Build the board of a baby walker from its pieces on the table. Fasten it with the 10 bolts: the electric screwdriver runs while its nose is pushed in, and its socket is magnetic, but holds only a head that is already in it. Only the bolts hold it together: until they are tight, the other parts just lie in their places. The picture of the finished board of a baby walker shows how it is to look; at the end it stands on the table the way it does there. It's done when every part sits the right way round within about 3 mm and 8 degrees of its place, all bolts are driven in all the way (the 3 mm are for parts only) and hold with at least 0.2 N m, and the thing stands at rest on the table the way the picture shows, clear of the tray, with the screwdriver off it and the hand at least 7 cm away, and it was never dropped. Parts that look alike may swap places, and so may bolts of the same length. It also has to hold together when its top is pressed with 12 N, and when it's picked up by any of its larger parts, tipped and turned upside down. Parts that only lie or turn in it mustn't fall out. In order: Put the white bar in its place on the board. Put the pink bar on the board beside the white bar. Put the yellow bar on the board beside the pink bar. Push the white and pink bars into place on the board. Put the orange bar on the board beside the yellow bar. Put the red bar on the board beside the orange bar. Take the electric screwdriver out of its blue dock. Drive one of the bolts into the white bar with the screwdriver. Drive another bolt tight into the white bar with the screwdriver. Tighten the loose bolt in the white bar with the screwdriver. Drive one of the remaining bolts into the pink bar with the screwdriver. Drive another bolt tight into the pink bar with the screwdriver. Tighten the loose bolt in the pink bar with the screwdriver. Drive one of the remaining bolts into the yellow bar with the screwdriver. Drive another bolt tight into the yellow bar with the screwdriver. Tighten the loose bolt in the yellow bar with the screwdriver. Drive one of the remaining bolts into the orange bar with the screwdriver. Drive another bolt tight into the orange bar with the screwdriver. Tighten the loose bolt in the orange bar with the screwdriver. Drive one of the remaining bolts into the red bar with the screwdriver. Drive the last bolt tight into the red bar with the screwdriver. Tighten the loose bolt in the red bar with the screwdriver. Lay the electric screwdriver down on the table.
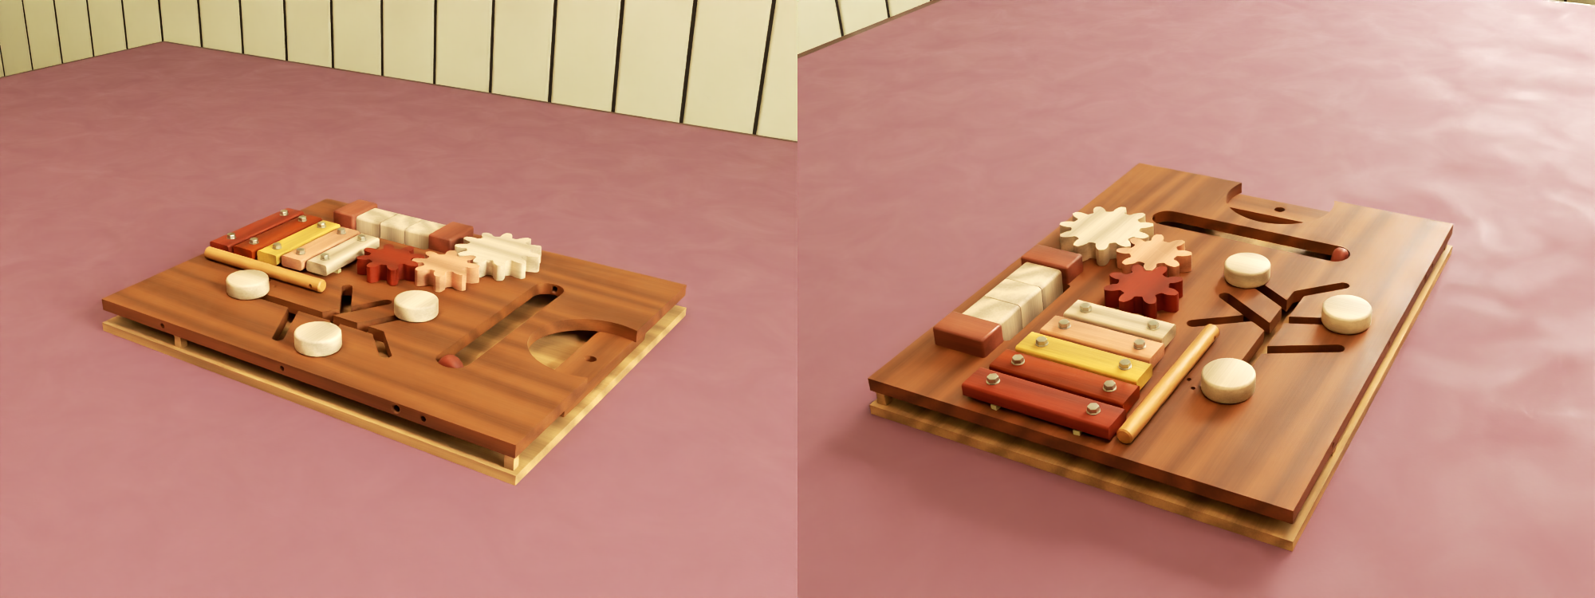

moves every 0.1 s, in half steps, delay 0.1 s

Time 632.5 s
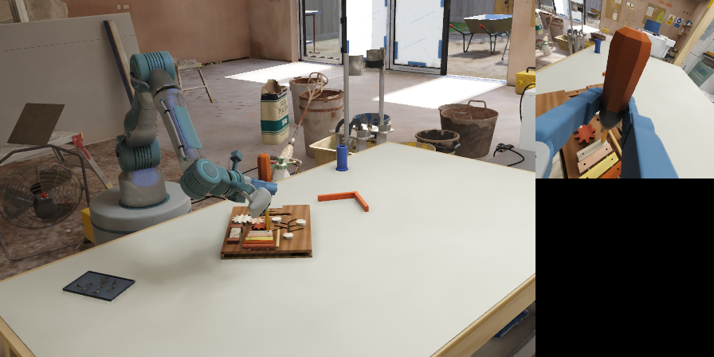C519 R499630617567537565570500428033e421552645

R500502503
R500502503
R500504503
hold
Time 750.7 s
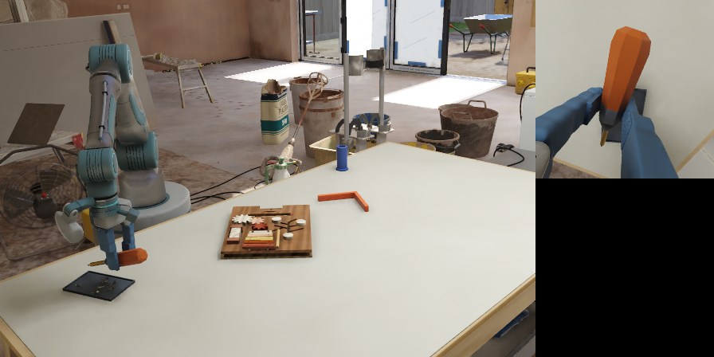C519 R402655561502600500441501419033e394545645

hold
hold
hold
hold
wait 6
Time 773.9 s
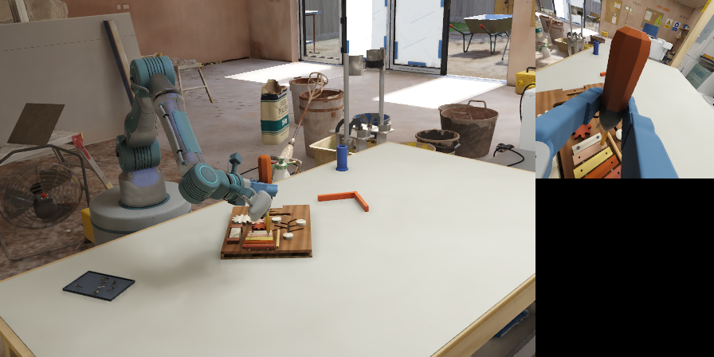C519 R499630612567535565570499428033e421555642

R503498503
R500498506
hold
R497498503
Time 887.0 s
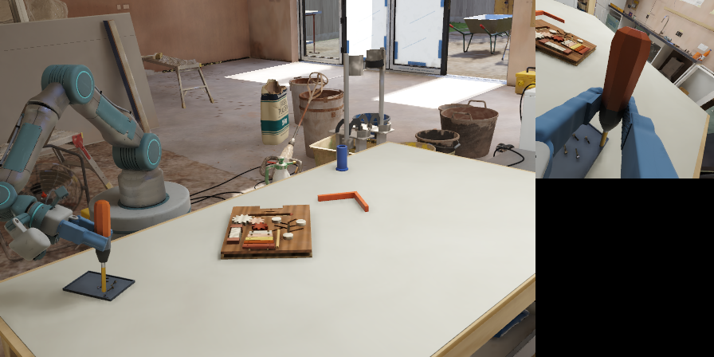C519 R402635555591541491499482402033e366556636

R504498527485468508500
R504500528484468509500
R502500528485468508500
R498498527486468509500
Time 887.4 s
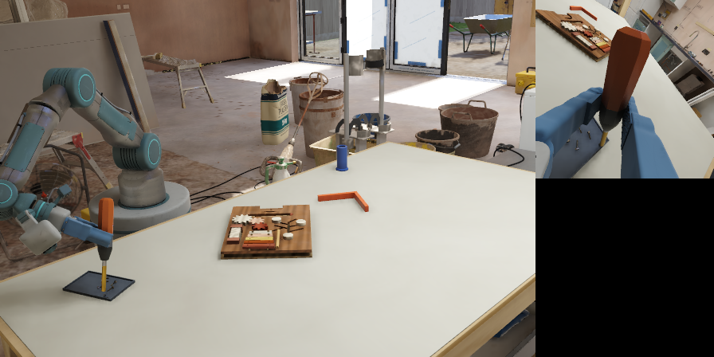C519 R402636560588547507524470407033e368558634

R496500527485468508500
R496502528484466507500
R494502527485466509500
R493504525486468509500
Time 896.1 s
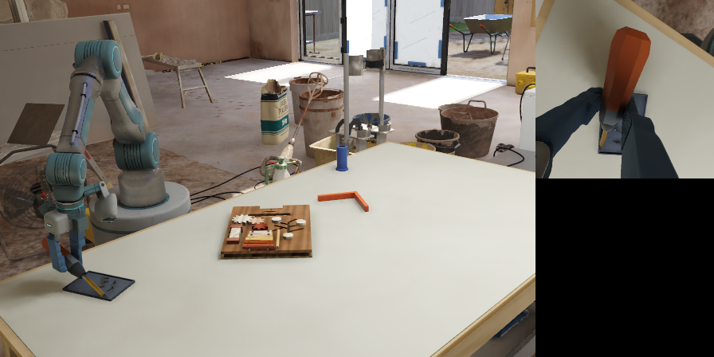C519 R373658574491599507558499582033e385542649

R503514500492500489500
R498522504487502482500
R493526507486502480500
R495522506486502483500
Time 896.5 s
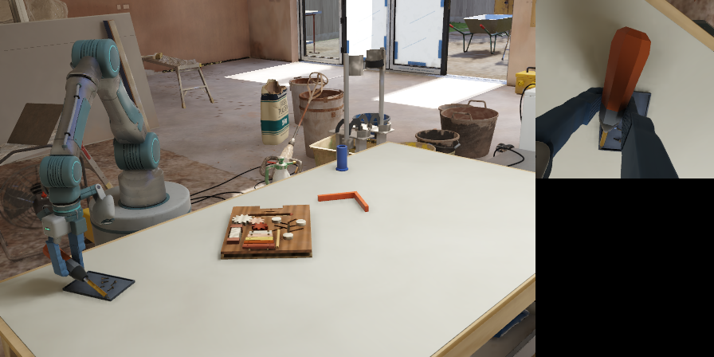C519 R373663574502600499558500582033e381541651

R498512504491502491500
hold
hold
R500496503
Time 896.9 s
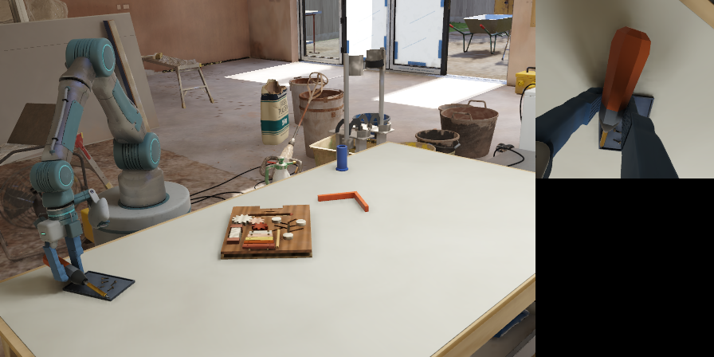C519 R373665574509599493558500582033e379541651

hold
R500498503
hold
R501500502
R503500500
R503500500
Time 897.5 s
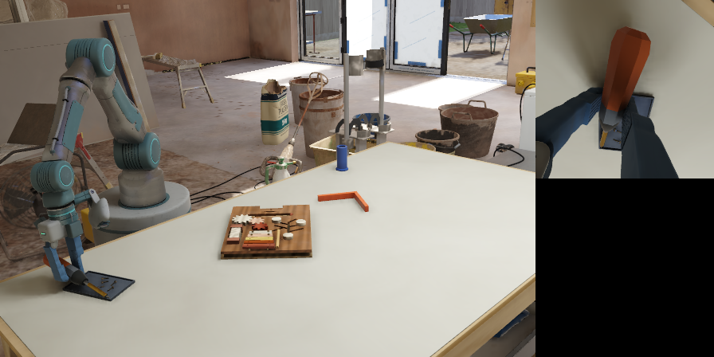C519 R373666574510599493558500582033e379541651

R504498499
hold
R504500499
hold
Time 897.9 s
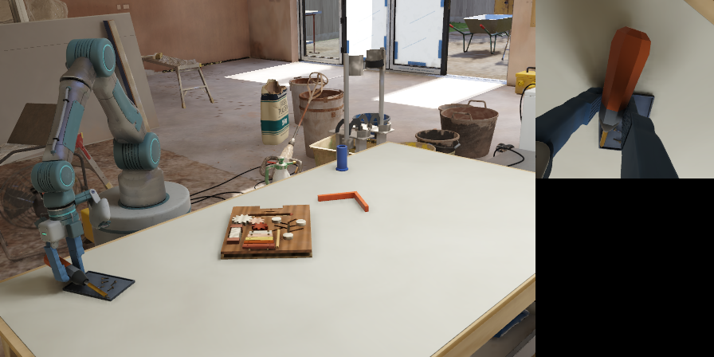C519 R374666574509599493558500582033e379541651

hold
R502498499
hold
R500496500
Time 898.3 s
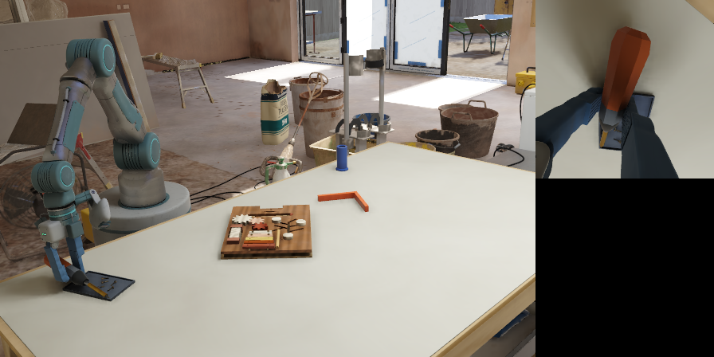C519 R374666574509599493558500582033e379541651

R498496501
hold
R500496500
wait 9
R501492502
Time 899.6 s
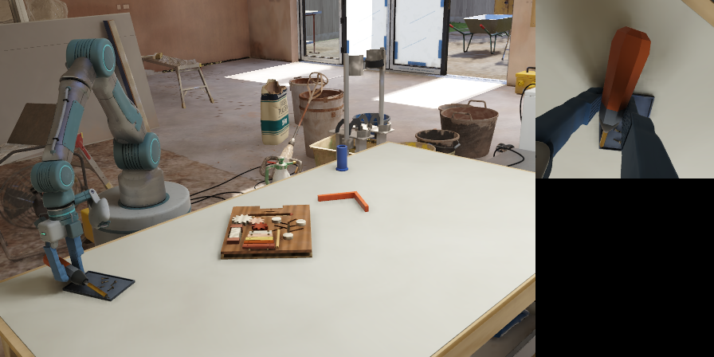C519 R373665574509599494558500582033e379541651

R501484504503500505500
R500472507505500507500
R500460507505500511500
R502456506507500513500
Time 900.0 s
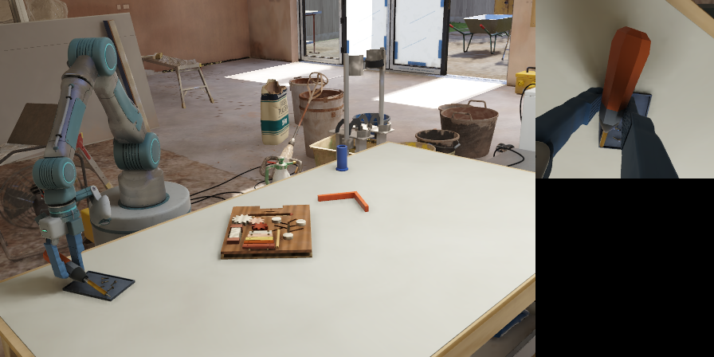C519 R373661575504600497558500582033e381540653

R502458503509500513500
R501464502507500510500
R501478502503500505500
hold
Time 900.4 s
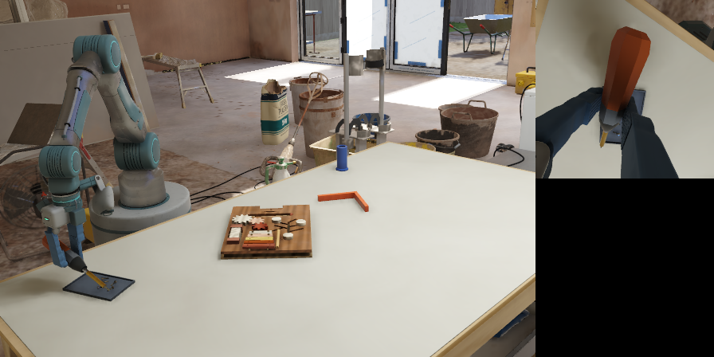C519 R374655575497600502558500581033e383539654

hold
hold
hold
R500494503
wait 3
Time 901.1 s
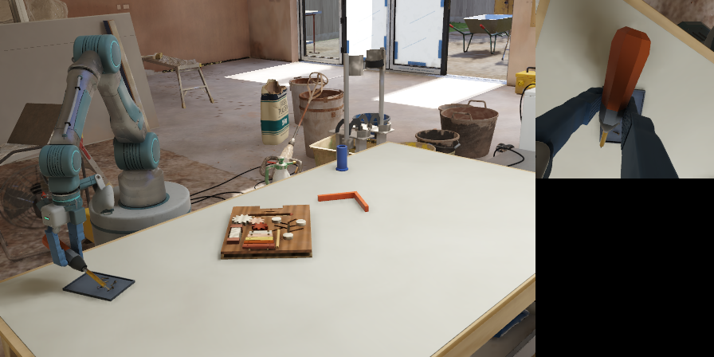C519 R374655575497600502558500581033e383539654

hold
hold
hold
hold
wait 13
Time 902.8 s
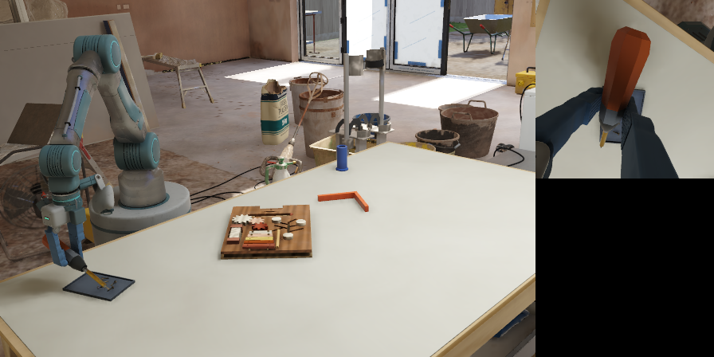C519 R374655575497600502558500581033e383539654

hold
hold
hold
hold
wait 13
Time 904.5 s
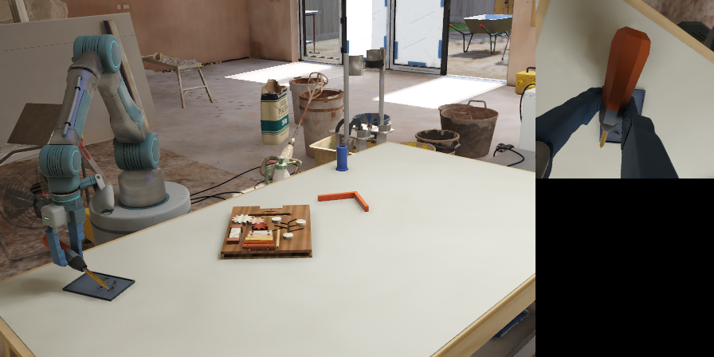C519 R374655575497600502558500581033e383539654

hold
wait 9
R501486502500498503500
R504466502500494507500
R515444504499490513500
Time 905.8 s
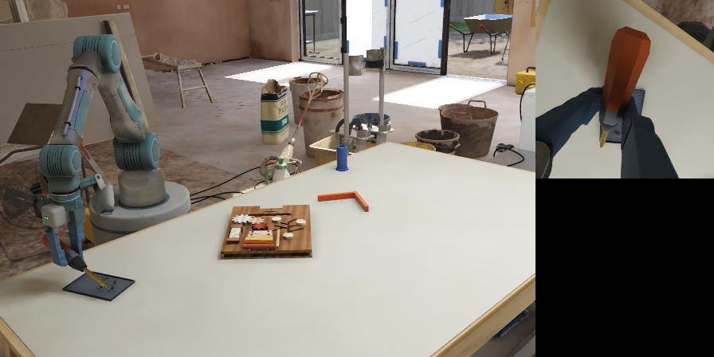C519 R374654575496600502557500582033e384538655

R536432510499484520500
R556432517500478526500
R568442523501476530500
R575456525501476529500
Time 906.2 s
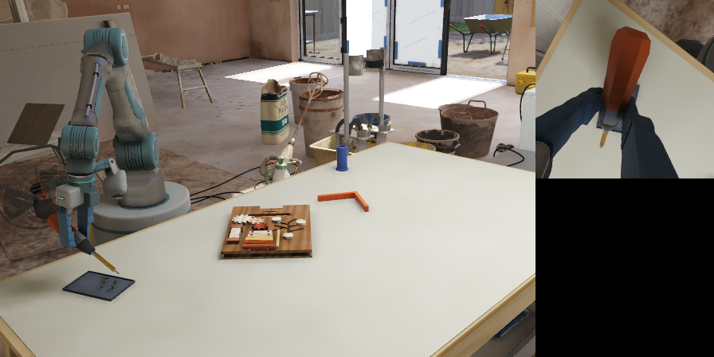C519 R381642576483599501547507588033e390535661

R579464527499476529500
R583470529500476528500
R584472528501476529500
R586474527501476529500
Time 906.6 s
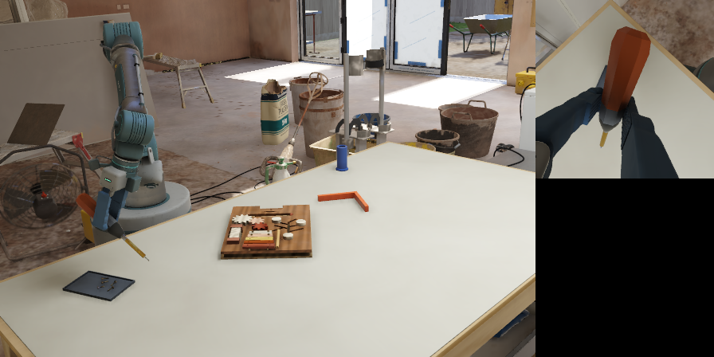C519 R398635582462592496528516595033e400533667

R590474528502476528500
R594474529500476526500
R596476529501476528500
R594476529500476528500
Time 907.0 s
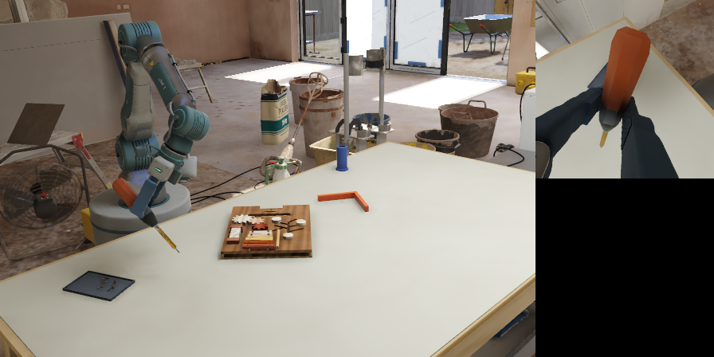C519 R419629588442581486504519598033e414534669

R597478532501476528500
R595478532499476528500
R598480531500476528500
R597482531501478528500
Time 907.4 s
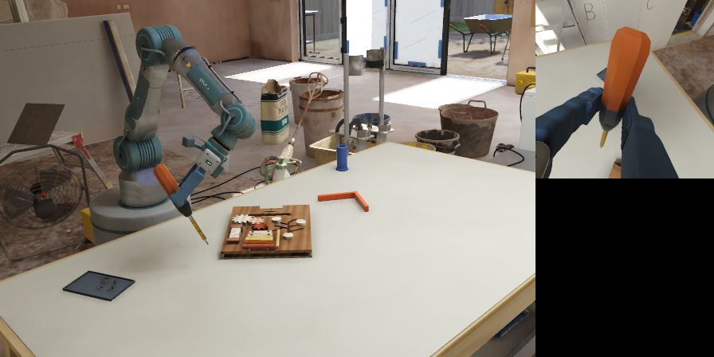C519 R438626594431569476484518597033e424537670

R598484532502478527500
R597486533501476527500
R597488532499476527500
R598488534500478527500
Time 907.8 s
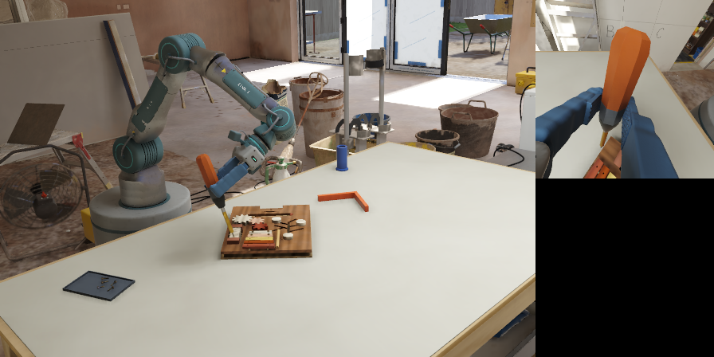C519 R459623600424554464465512593033e440544672

R598490535500478528500
R590496533498480523500
R569506524499482520500
R543512513499488513500
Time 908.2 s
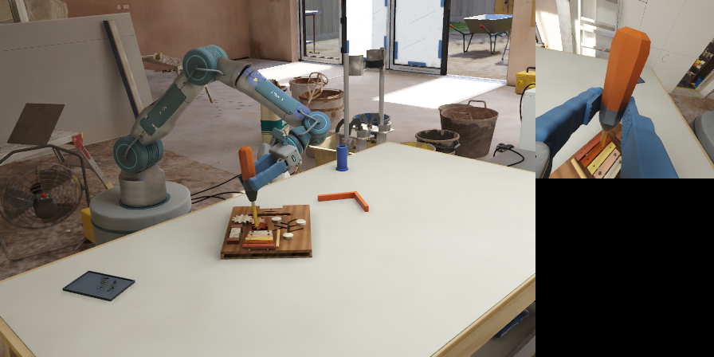C519 R483622608422537450447502585033e457556677

R517510503500494507500
R502504501
R497502501
R497504500
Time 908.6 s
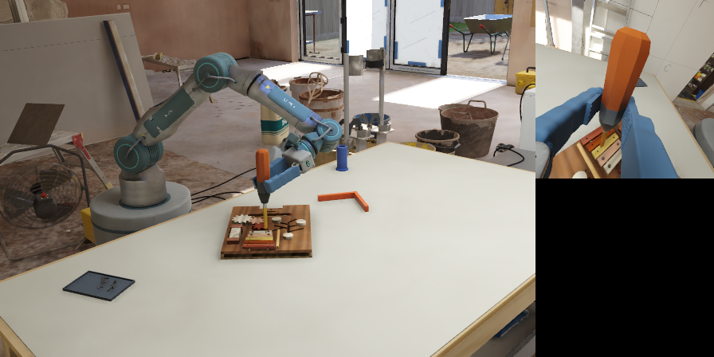C519 R487624609422533447444499583033e460559677

R497504501
R497502501
R497500501
hold
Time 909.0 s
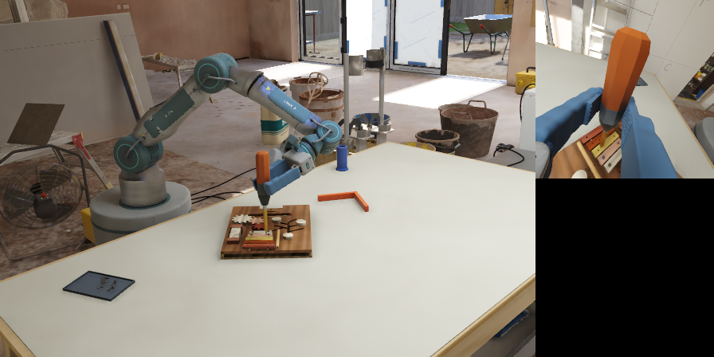C519 R487626609422533447444499583033e460560677

R497498501498500499500
R497498501
hold
hold
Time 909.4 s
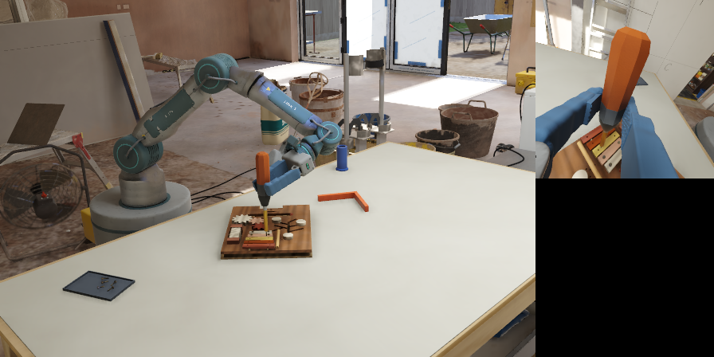C519 R487626609422533447444500583033e460560677

hold
hold
hold
hold
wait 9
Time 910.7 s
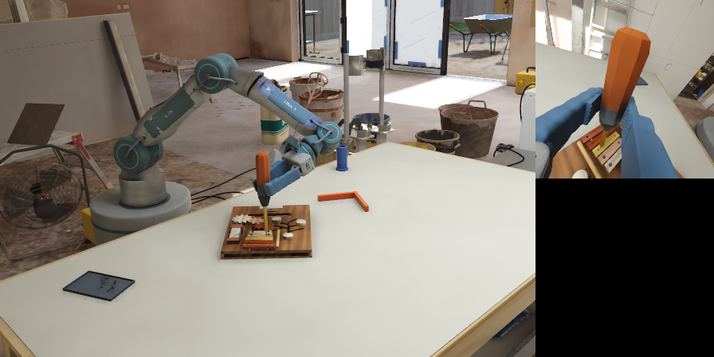C519 R487626609422533447444500583033e460560677

hold
hold
hold
hold
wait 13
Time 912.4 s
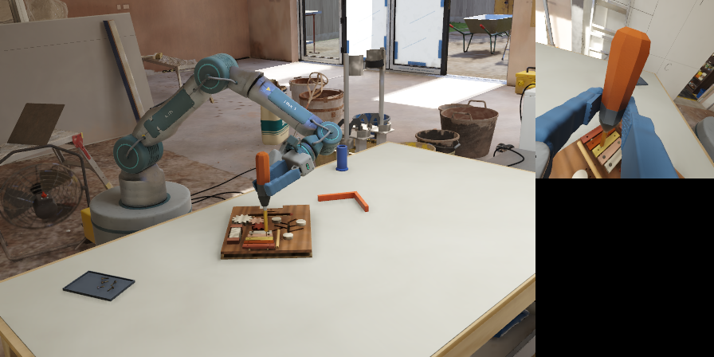C519 R487626609422533447444500583033e460560677

hold
hold
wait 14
R500498500
R503498499
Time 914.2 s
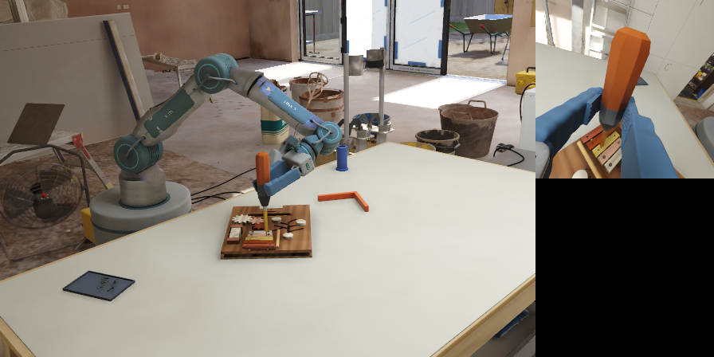C519 R487626609422533447444500583033e461560677

R504498501
R504498501
R502500501
R498500499
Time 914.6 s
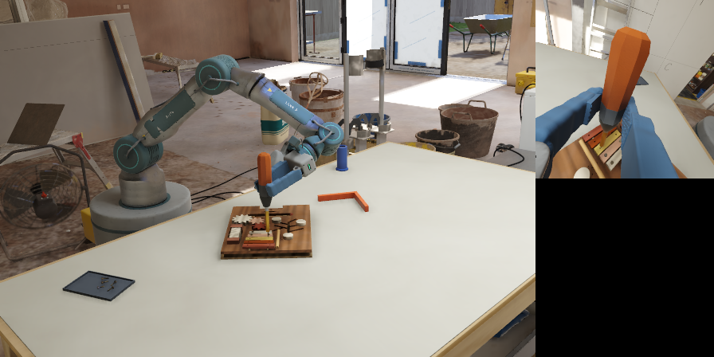C519 R488627609422533447444500583033e462561677

R497500501
R497500501
hold
R497498501
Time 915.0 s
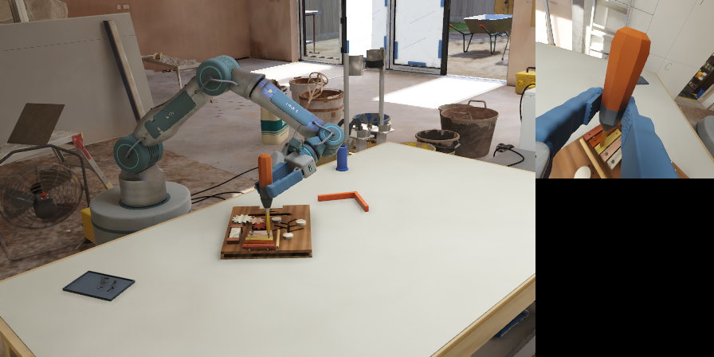C519 R488627609422533447444500583033e462561677

hold
R497496501
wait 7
R497496498
R498498496
R498498499
R499498502
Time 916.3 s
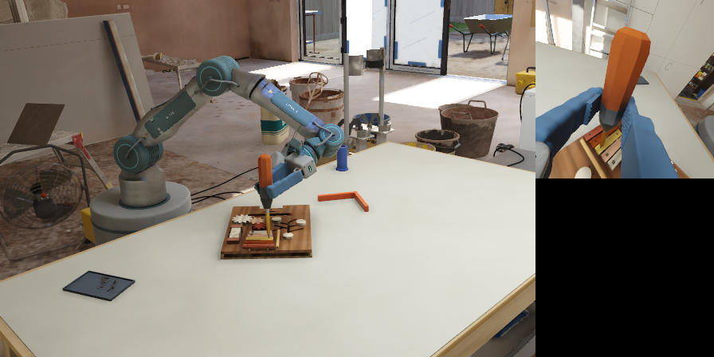C519 R488628609422533447444500583033e462561677

R499498504
R498498503
R496498502
R494496501
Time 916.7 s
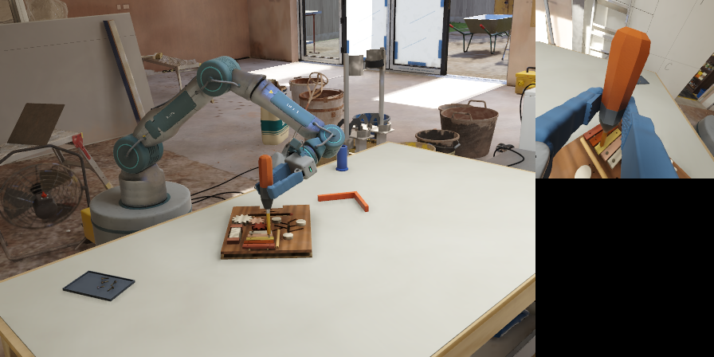C519 R489628609422533447444500583033e462562677

R494496501
R496498499
R497498498
R498498496
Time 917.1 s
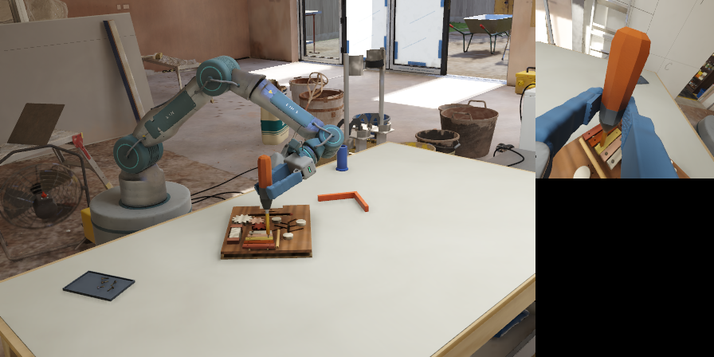C519 R488628609422533447444500583033e462561677

R499498497
R500498500
R501498503
hold
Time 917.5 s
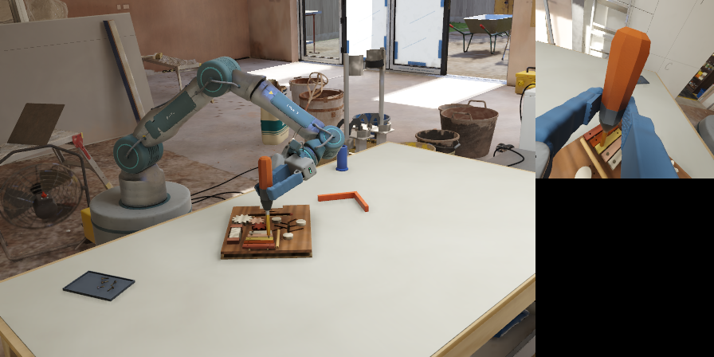C519 R489629609422533447444500583033e462562677

R496498502
hold
R497498501
R497498501
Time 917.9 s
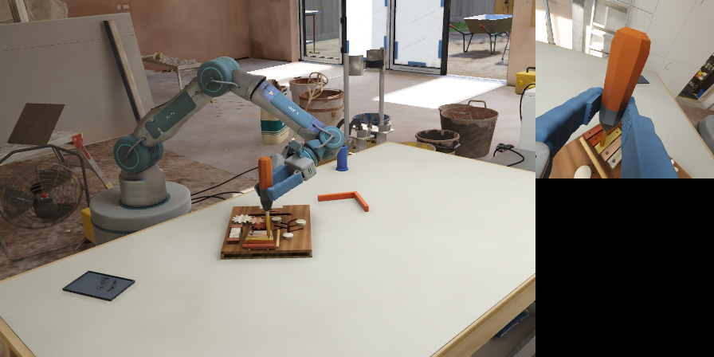C519 R488629609422533447444500583033e462562677

hold
hold
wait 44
R501496503
R501498503
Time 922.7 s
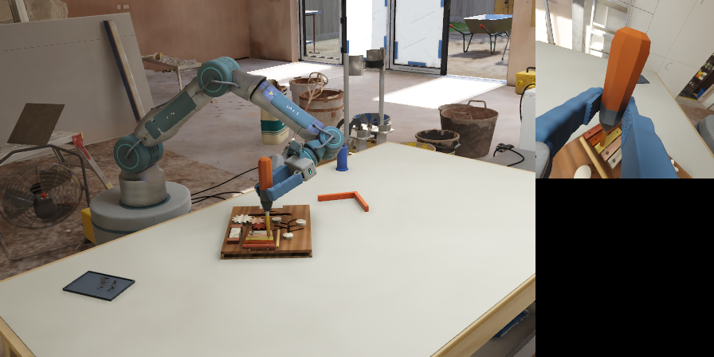C519 R488629609422533447444500583033e462562677

R498498503
R494498501
R494500498
R495498497
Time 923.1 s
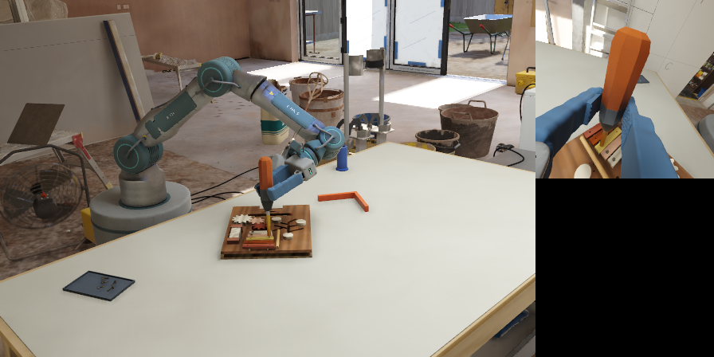C519 R488630610422533447444500583033e462562677

hold
R497498498
R499498497
R500496500
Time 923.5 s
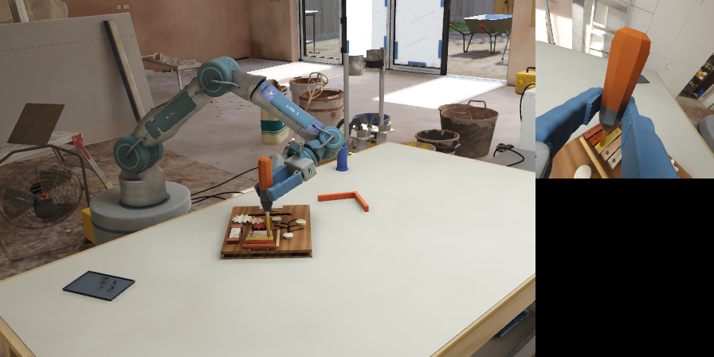C519 R488630609422533447444500583033e462562676

R502496501
R501496503
R498496503
R495496504
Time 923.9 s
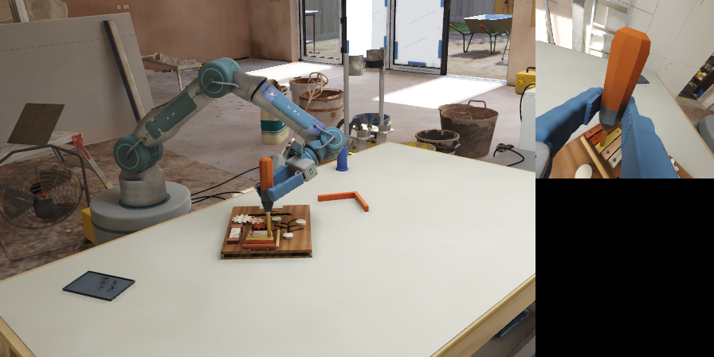C519 R489630609422533447444500583033e463563677

R493496503501500498500
hold
R496498499
R498498499
